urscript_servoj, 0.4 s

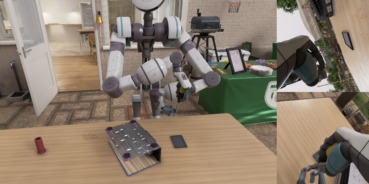R joints 58 13 -67 120 30 -108 57, 466 146 254, -14 -14 -98, 91 37 -18, 23, tips 20 34 152, 34 76 154, 8 80 153. L joints 49 34 -105 118 -52 -115 26, 459 134 129, 57 81 -15, -82 55 -15, 0, tips 24 -50 133, 28 -65 135, 9 -55 84. Torso joints 559. Base. Camera 1485 -258 782, -90 11 -42, 13 99 -1
servoj([1.0099, 0.2294, -1.1778, 2.1019, 0.5269, -1.8856, 0.9879]) # right
rq_move(205) # right
set_thumb([0.020, 0.034, 0.152]) # right
set_index([0.034, 0.076, 0.154]) # right
set_middle([0.008, 0.080, 0.153]) # right
servoj([0.8516, 0.5879, -1.8274, 2.0656, -0.8990, -2.0028, 0.4489]) # left
rq_move(255) # left
set_thumb([0.024, -0.050, 0.133]) # left
set_index([0.028, -0.065, 0.135]) # left
set_middle([0.009, -0.055, 0.084]) # left
set_torso([0.559])
set_base([0.000, 0.000, 0.0000])

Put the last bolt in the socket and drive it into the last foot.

servoj([0.9670, 0.2361, -1.1873, 2.1614, 0.3926, -1.9422, 1.1477]) # right
rq_move(237) # right
set_thumb([0.023, 0.066, 0.141]) # right
set_index([0.032, 0.066, 0.150]) # right
set_middle([0.008, 0.063, 0.146]) # right
servoj([0.8514, 0.5878, -1.8272, 2.0670, -0.8993, -2.0037, 0.4477]) # left
set_thumb([0.024, -0.053, 0.132]) # left
set_index([0.029, -0.061, 0.133]) # left
set_base([0.000, 0.000, 0.0002])
